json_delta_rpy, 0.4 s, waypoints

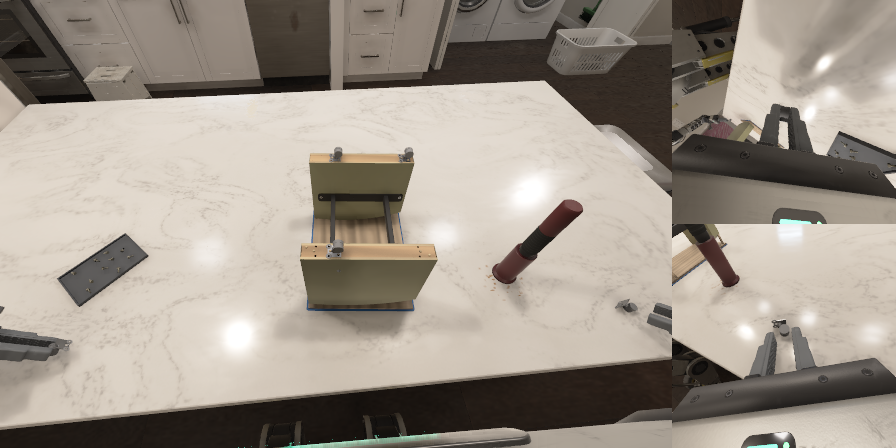R 251 -609 793, 72 48 -50, 56 -83 0, 22. L 268 476 801, -1 -72 -70, 84 37 -40, 13. Base. Head -4 53. Camera 114 -5 1306, 60 -4 -80, -7 -100 0

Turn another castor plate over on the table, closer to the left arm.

{"right": {"position": {"x": 0.6, "y": -0.5, "z": 0.2}}, "left": {"position": {"x": 7.2, "y": -12.5, "z": 2.0}, "rotation": {"roll": 0.3, "pitch": 18.6, "yaw": 25.0}, "grip": 0.08}, "base": {"forward": 0.1, "left": 0.1, "turn_left": 0.0}, "head": {"pan": 0.0, "tilt": -0.1}}
